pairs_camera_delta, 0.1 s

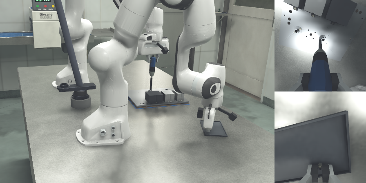R 307 156 1358, -3 95 32, -30 30 -91, 6. L 84 -169 1711, -4 96 27, -80 13 -59, 30. Camera 591, 3 -95 -32

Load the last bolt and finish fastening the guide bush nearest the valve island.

R: position x=+5 y=+0 z=+0 grip=-3 | L: position x=-1 y=+3 z=+1 rotation rx=+0.1 ry=+0.0 rz=-0.3 grip=-30
